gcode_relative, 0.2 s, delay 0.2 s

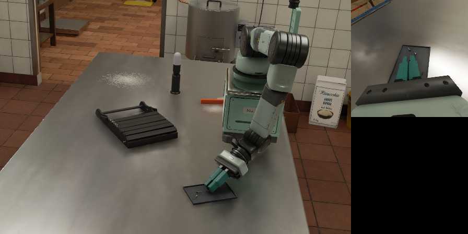R 123 415 27, 61 60 -52, 70 -71 0, 6. Camera 143 1740 874, 7 -90 -42, -99 -11 6

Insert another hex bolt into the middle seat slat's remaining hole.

G91 G1 X19.0 Y-4.0 Z22.7 A4.6 B3.3 C-9.8 S4.2
